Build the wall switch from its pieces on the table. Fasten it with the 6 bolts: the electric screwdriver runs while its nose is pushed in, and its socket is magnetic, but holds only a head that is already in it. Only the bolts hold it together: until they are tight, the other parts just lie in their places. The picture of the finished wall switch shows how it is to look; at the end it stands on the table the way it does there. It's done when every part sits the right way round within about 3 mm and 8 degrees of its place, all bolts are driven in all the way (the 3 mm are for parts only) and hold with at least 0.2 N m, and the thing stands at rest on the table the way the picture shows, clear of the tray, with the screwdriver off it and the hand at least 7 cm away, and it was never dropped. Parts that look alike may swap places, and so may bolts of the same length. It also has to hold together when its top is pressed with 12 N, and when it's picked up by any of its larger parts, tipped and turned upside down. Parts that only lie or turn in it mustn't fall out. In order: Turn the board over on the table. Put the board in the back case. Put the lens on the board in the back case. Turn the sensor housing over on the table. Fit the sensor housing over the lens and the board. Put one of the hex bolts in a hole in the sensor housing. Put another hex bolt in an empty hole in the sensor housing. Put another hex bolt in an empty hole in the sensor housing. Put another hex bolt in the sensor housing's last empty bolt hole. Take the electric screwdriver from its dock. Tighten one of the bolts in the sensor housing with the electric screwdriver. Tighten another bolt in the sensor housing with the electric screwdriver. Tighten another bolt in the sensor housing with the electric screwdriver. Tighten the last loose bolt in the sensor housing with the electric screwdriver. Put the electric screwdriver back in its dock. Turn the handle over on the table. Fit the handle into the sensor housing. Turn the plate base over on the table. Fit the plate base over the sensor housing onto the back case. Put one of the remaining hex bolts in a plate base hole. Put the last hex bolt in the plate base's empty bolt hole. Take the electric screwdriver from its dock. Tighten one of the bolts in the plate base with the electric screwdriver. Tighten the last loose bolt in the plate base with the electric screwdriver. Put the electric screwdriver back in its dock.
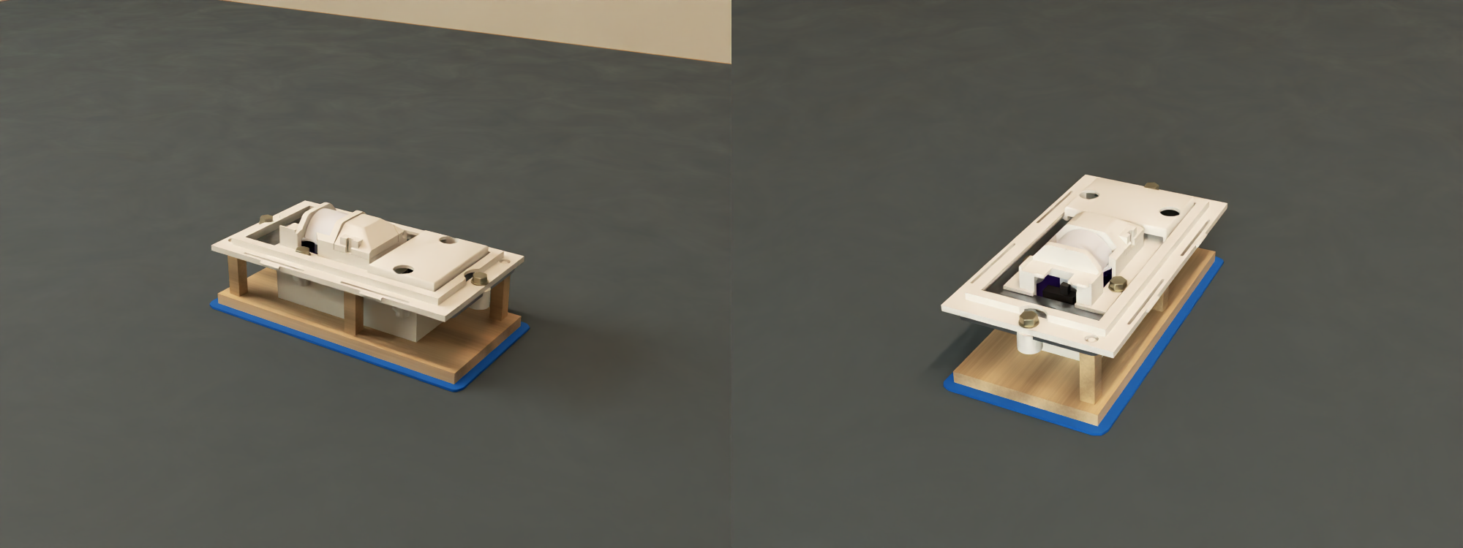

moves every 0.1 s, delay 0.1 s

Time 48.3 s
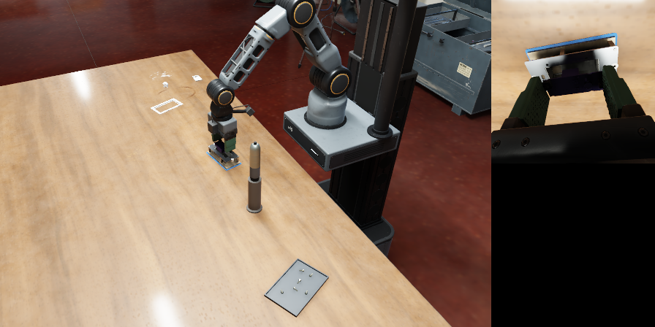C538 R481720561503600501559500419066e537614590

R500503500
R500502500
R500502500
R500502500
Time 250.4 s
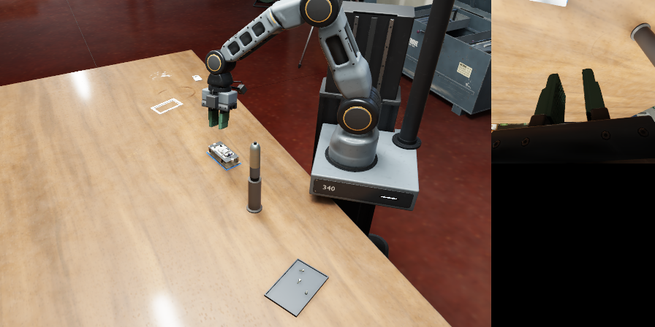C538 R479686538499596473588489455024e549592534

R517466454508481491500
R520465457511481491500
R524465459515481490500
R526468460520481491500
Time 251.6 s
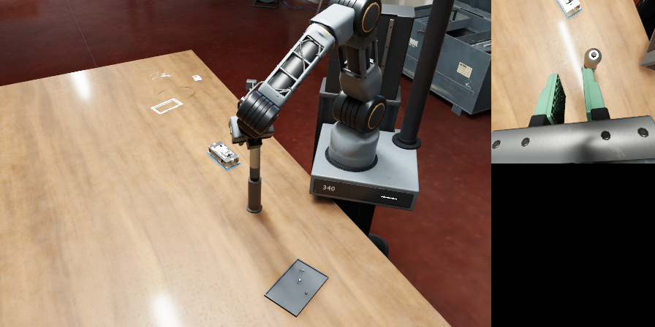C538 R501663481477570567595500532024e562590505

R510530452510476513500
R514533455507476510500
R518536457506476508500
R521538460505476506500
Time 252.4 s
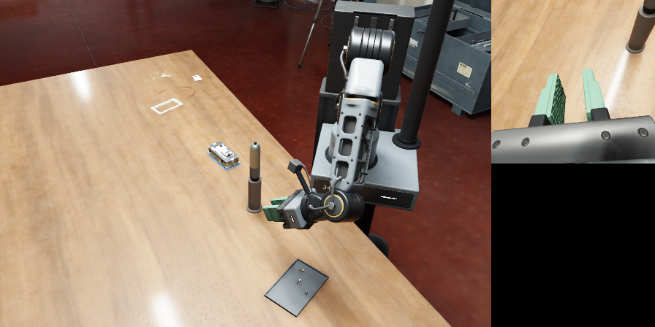C538 R517693445423549541551508586024e568603478

R530547481503479498500
R532547486504480496500
R529546491504483496500
R523543497503488496500
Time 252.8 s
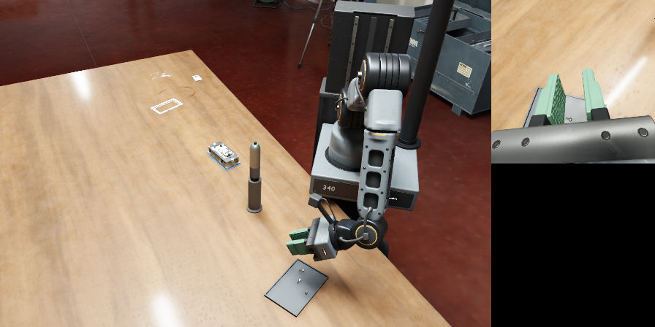C538 R529710439416550522527502596024e573610470

R514535499502493497500
R506526500
R501516500
R500507500
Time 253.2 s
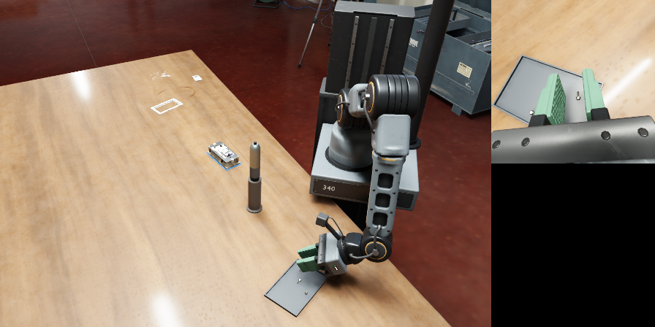C538 R534724438416551516518499598024e577619462

hold
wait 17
R500500500500500500496
R500502500500501500500
R500503500499503499496
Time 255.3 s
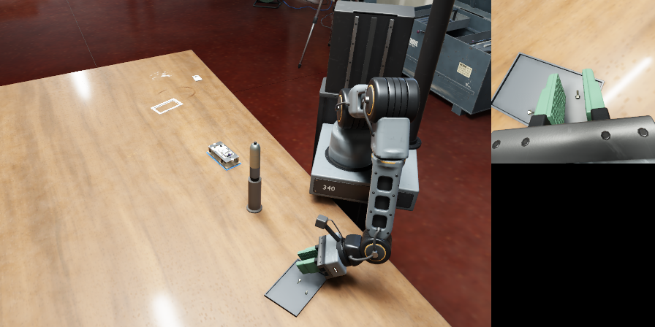C538 R534725438416552516518499598024e577620461

R501505501499504499505
R501505501500503500505
R500505500
R500505500500501500500
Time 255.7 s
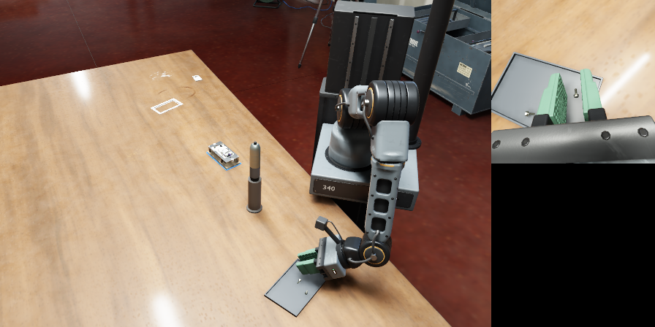C538 R534727438417552519522500597015e577622460

R500504501
R500503500
R500502500
R500502500
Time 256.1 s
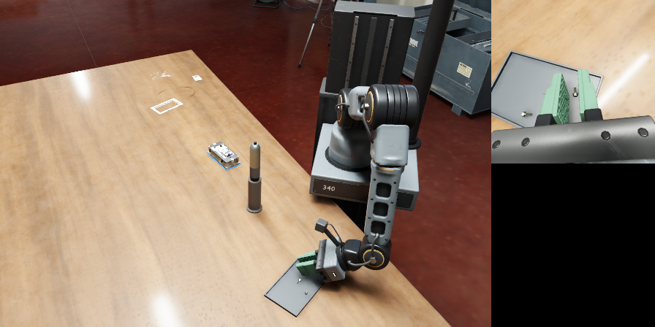C538 R534728438417552520523500597015e577623459

R500502500500500500503
R500502500
R500500500
R500500500500500500497
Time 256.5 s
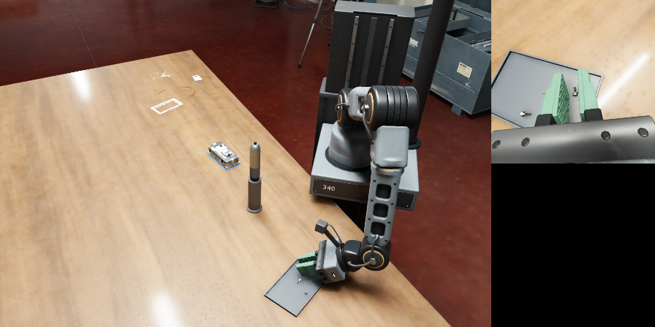C538 R534729438417552520523500597017e577624459

hold
hold
hold
hold
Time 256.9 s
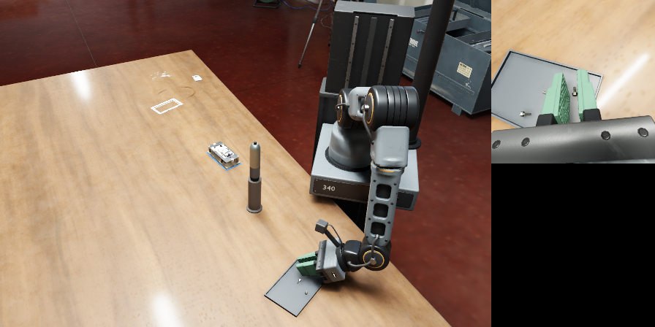C538 R534729439417552520523500597014e577624459

hold
hold
R499499500500500499500
R499499500500500499496
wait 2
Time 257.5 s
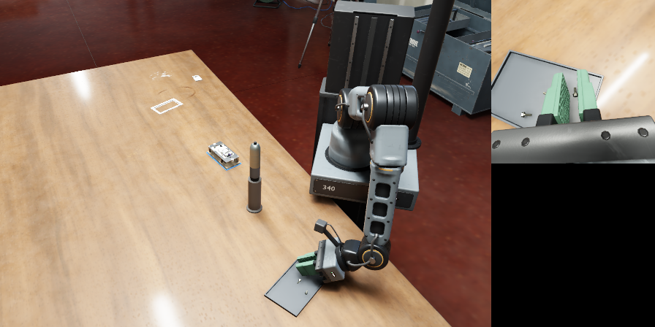C538 R534728438417553520523500597014e577623459

R500500500500500500505
R500500500500500500505
R500500500500500500505
R500500500500500500505
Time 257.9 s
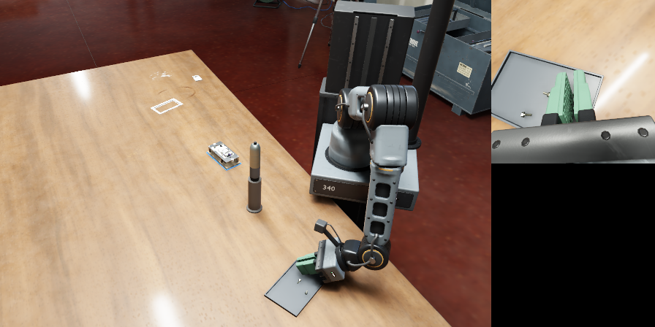C538 R534728438417553520523500597006e577623459

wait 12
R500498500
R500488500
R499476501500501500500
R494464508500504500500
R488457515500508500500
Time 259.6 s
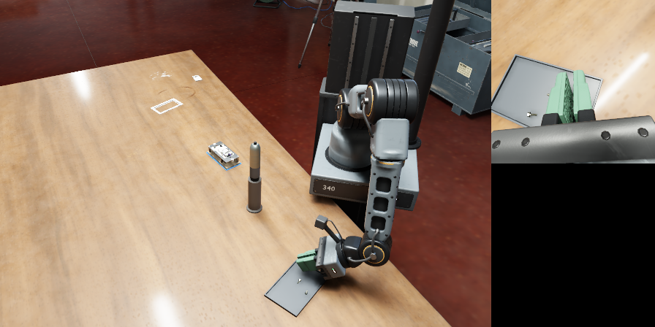C538 R534723439417553520524500597006e577619462

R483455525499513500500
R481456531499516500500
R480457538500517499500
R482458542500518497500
